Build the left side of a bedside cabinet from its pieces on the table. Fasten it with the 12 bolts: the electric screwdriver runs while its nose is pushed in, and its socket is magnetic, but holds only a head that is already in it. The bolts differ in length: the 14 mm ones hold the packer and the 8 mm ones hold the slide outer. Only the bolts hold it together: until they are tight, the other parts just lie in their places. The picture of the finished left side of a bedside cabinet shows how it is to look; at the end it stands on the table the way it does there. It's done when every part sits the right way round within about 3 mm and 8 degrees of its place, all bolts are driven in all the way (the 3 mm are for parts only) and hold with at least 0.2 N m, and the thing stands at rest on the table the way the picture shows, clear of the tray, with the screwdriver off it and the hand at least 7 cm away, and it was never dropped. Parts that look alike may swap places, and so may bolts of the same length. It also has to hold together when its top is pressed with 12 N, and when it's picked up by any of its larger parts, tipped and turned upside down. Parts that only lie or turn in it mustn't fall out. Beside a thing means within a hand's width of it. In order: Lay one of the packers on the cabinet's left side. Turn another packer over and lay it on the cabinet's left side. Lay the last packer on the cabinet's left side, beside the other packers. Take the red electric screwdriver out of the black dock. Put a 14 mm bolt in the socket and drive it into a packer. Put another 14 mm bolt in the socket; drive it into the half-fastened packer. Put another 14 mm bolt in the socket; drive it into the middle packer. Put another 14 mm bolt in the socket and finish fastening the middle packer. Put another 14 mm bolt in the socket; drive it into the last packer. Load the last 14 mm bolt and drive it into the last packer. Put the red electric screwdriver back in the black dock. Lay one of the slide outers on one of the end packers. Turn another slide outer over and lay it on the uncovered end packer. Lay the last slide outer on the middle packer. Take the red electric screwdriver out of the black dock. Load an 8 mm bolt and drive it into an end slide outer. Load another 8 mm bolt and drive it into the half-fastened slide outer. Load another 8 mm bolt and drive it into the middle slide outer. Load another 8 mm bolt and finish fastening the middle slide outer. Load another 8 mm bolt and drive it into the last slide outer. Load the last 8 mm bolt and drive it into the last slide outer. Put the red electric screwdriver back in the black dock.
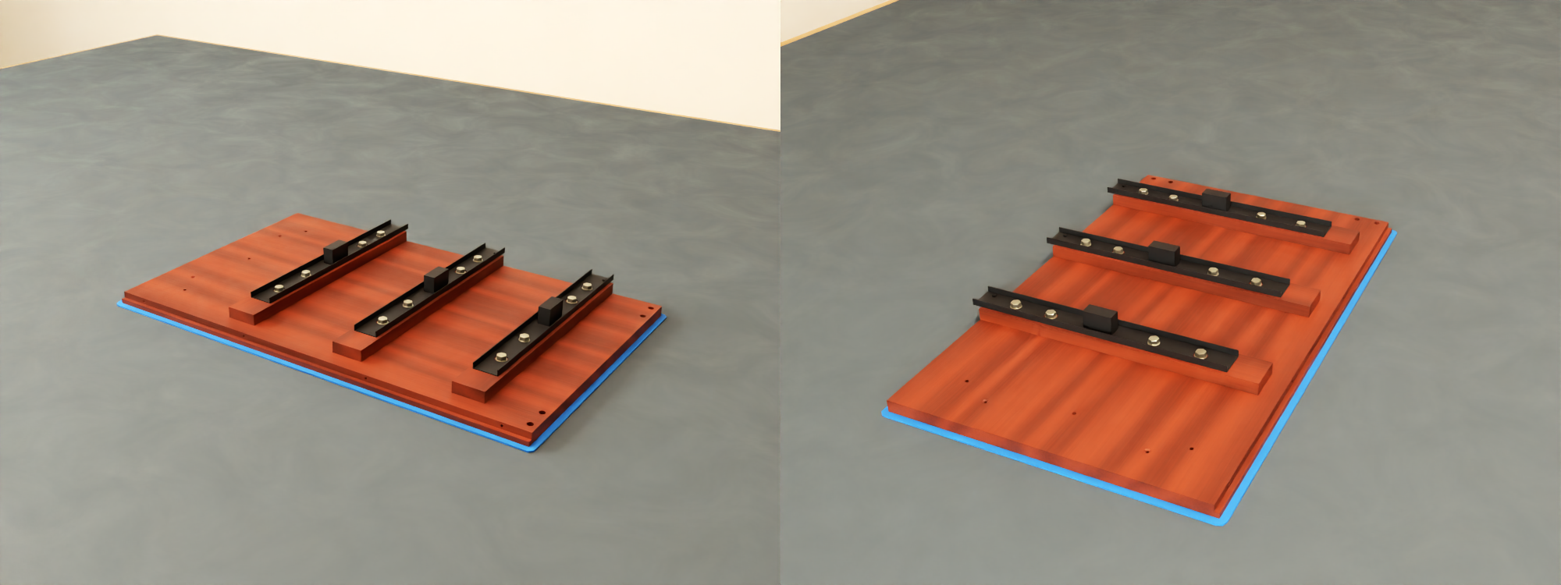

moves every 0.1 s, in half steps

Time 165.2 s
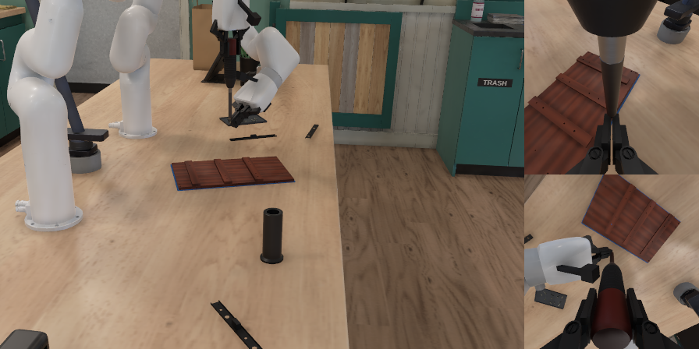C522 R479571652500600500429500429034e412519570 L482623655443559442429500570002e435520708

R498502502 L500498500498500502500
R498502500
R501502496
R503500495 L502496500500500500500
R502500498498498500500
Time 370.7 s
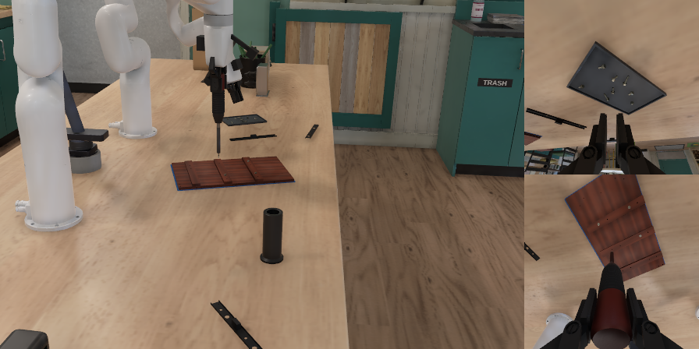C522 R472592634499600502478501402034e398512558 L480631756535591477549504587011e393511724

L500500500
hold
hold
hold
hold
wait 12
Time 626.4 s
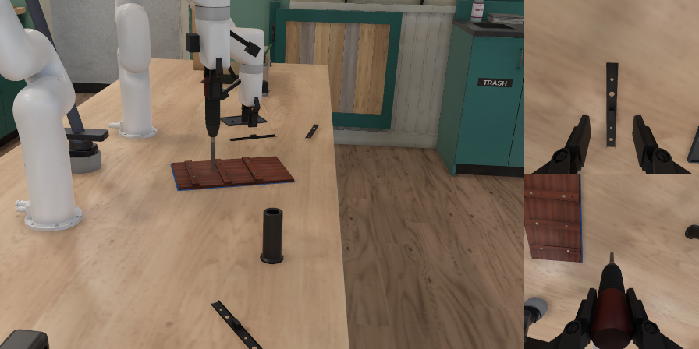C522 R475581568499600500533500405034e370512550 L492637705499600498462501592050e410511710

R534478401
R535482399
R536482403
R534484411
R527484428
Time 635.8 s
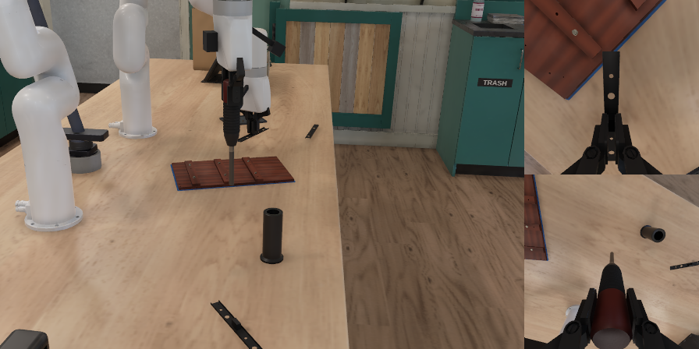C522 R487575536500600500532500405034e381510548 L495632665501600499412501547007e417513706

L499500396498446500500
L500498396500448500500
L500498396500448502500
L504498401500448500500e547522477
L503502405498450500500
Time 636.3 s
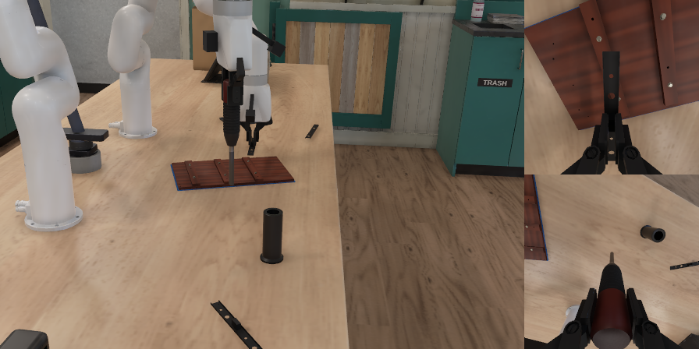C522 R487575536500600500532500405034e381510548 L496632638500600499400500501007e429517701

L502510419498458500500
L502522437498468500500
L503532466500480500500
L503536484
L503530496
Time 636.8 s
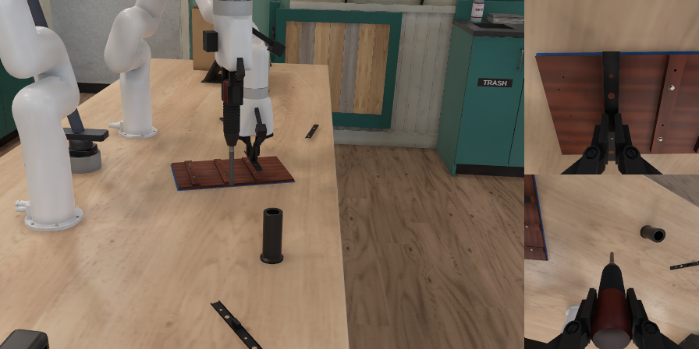C522 R487575536500600500533500405034e381510548 L496637624500600499403500477007e437523694

L500524502
L502512502
hold
L500502500
L500500500500498500500
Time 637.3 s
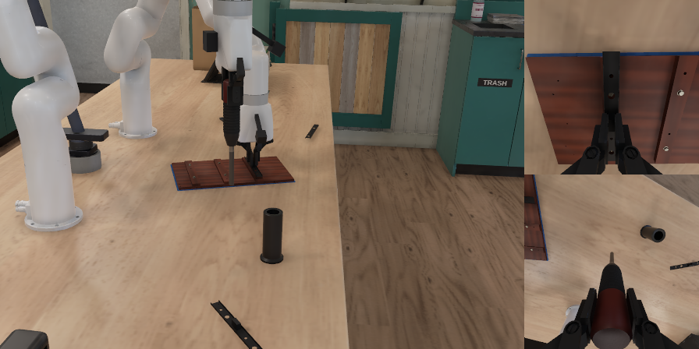C522 R487575536500600500532500405034e381510548 L496641624500600499403500477007e439524694

hold
hold
hold
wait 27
L500502498502500498500
L500506498
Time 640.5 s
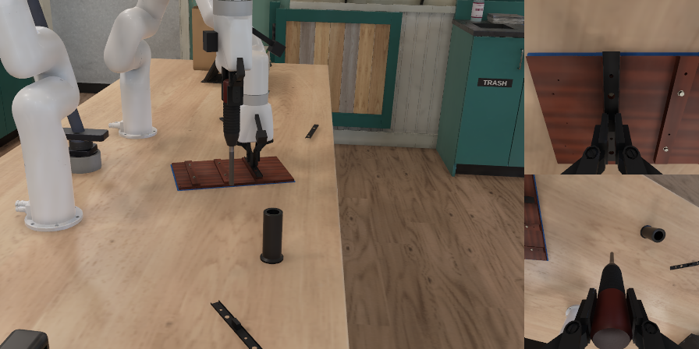C522 R487575536500600500533500405034e381510548 L496641624501600499403500476007e439524694

L500506500
L502504502
L500502500
hold
L500502498
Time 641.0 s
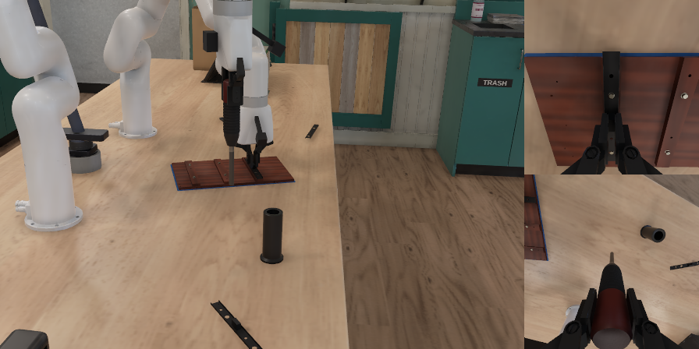C522 R487575536500600500532500405034e381510548 L496642624501600500403501476007e439525693

L500502498
L500502498
L500502498500500500500
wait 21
L500502500
L500502502
hold
L500502500
hold
L502504502
L500504502500498500500
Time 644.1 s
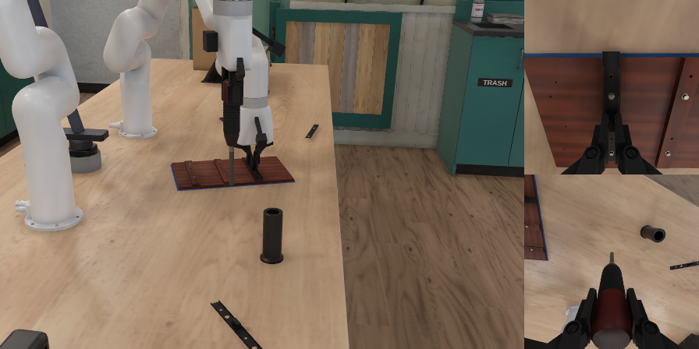C522 R487575536500600500533500405034e381510548 L496643624501600500403501476007e439525693

L498504502
L498504500
L500504500
L500504500500502500500
L500502502
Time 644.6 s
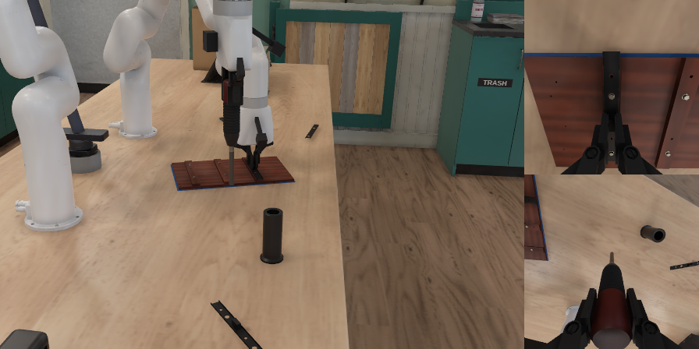C522 R487575536500600500533500405034e381510548 L496643624501600500403501476007e439525693

L500502502500502500500
L500502500
L500502500
L502502502
hold
hold
L500502500
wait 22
L500502500500500500515
hold
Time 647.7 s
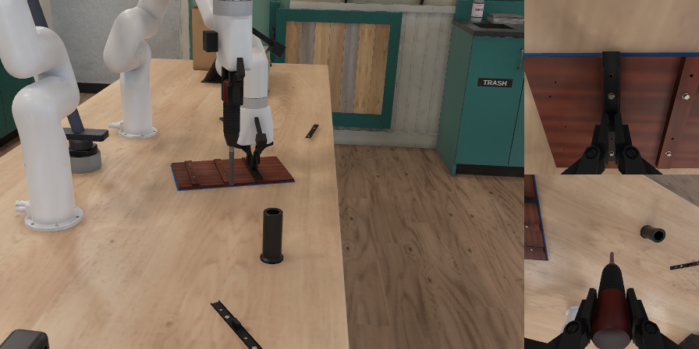C522 R487575536500600500533500405034e381510548 L496643624501600500403501476007e439525693

hold
hold
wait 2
L500500500
hold
hold
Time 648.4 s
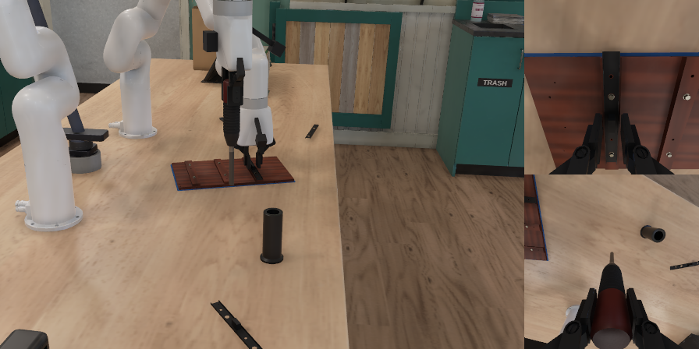C522 R487575536500600500533500405034e381510548 L496643624501600500403501476022e439525693

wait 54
L500498500
L500492500
L500482500
L502466502
L505456507500500500528
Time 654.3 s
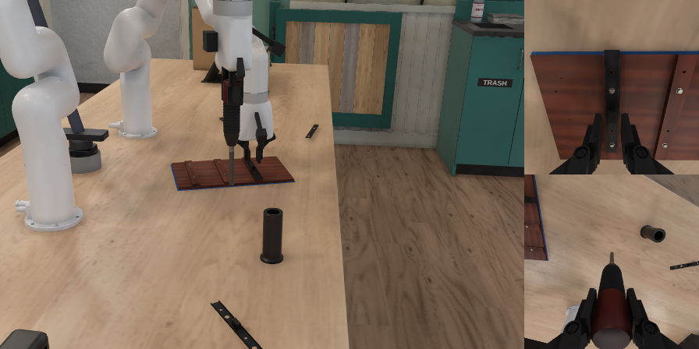C522 R487575536500600500533500405034e381510548 L497638625501600500403501476022e438524694

L512458523500504500500
L520468543500506500500
L533484570502510502500
L540496584500512502500
L545502593500514502500
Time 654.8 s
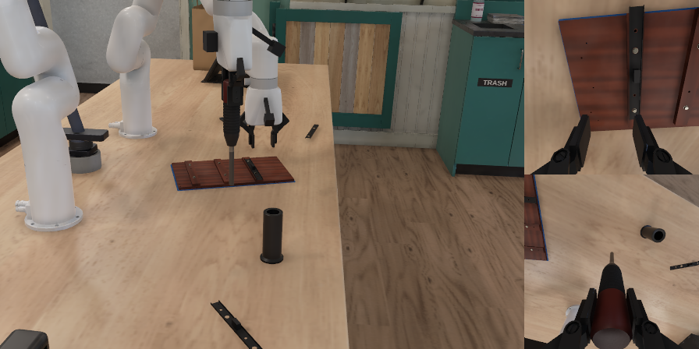C522 R487575536500600500533500405034e381510548 L504633640500600500401500484050e434520699

L549502593500514500500
L547504589500514500500e508500532
L545510591500514500500
L547508593500514500500
L547502593500514500500
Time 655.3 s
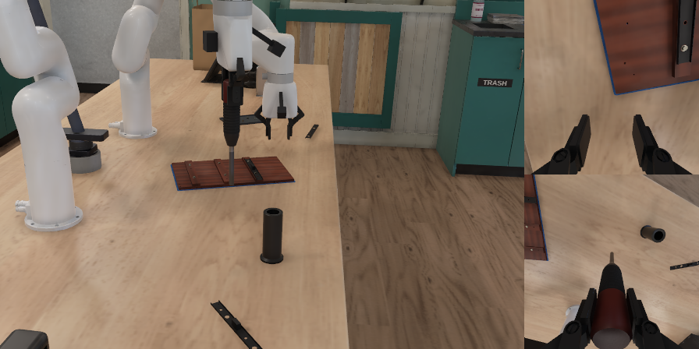C522 R487575536500600500533500405034e381510548 L516634664501600500400501497050e435520707

L550500598500514500500
L546504595500514500500
L543506590500514500500
L544506595500514500500
L546508595500514500500
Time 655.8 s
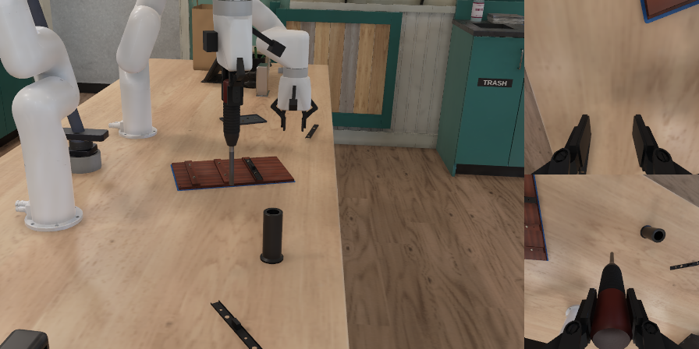C522 R487575536500600500533500405034e381510548 L528635688501600499401501510050e439522714

L549508593500514500500
L548510597500514500500e527522538
L544508595500514500500
L540508587500512500500
L536504573500510500500
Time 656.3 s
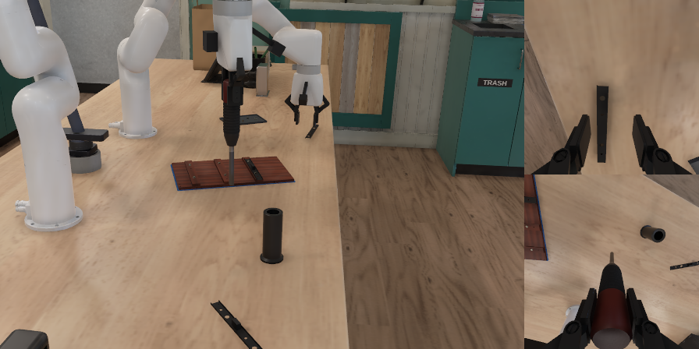C522 R487575536500600500532500405034e381510548 L539637712500600499403501522050e445527722

L526500554500508500500
L514500533500506500500
L508500512
hold
hold
L500498500
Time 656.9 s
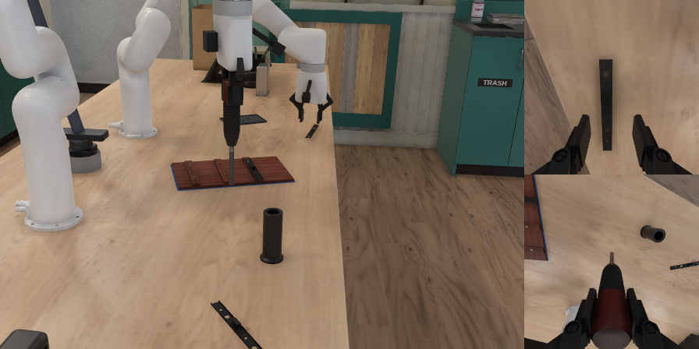C522 R487575536500600500533500405034e381510548 L542638718500600499403500526050e447529725

hold
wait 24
R502494498
R507486493
R514476482500504500500
R523468468500512500500
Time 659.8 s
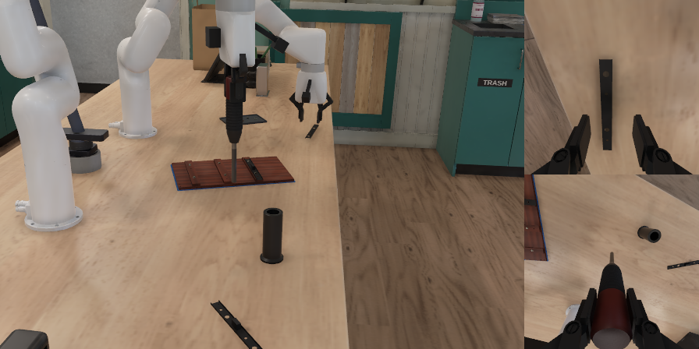C522 R488572533500600500531500405034e382510547 L542637718500600499403501526050e447529725

R531466457500526500500
R540476451500544500500
R543486449500560500500
R544496444500572500500
R542500443500578500500
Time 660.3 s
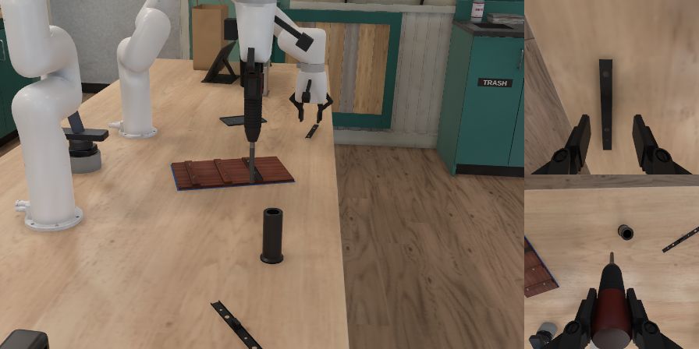C522 R499568520499600500483500401034e394511545 L542637718500600499403501526050e447529725

R543502447502578500500
R541504449500576500500
R535512456500564500500
R525526466500550500500
R516540481500530500500
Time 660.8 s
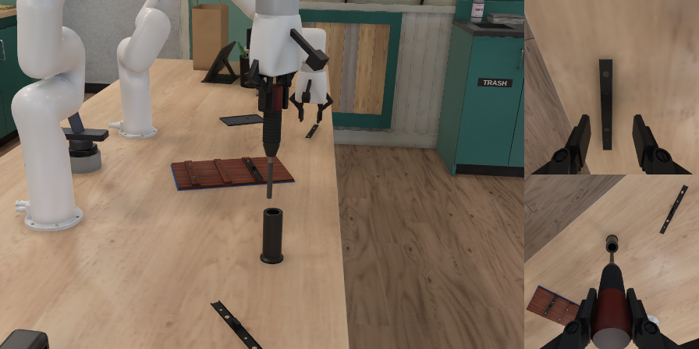C522 R507572509499600502432501426034e406514541 L542637718500600499403501526050e447529725

R510550492500516498500
R504560499
R500564500
R500566502
R500564502
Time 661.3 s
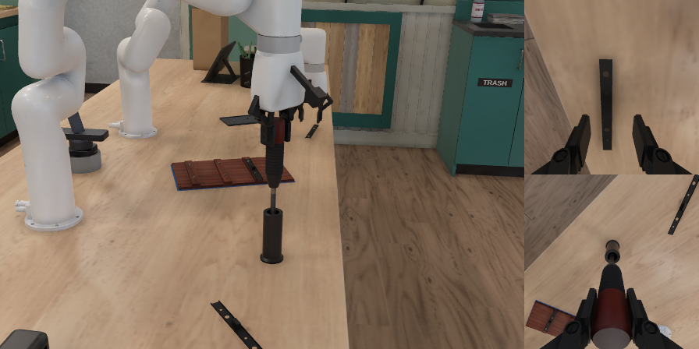C522 R508588509500600502430501429034e407514541 L542637718500600499403501526050e447529725

R500560502
R498548500
R500532498498500500500
R500518498
hold
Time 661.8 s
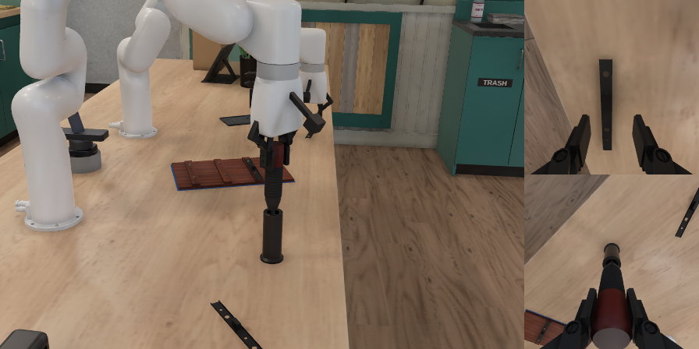C522 R508598508500600501430500429034e409515541 L542637718500600499403501526050e447529725

hold
R500498500
hold
R500498500
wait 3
R500498500
R500500500
R500504500
R500508500
